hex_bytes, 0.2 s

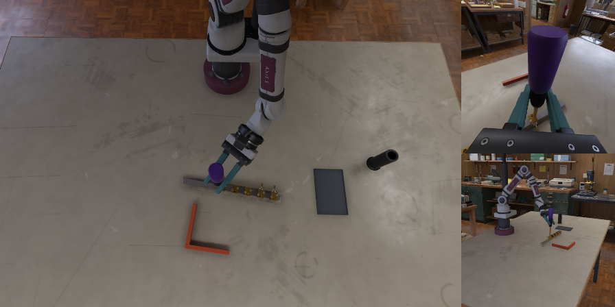R -36 628 114, -56 51 -66, -76 0 65, 29. Camera 781, 1 95 30, 100 -1 0

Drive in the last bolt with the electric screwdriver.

800800800800800800FFF
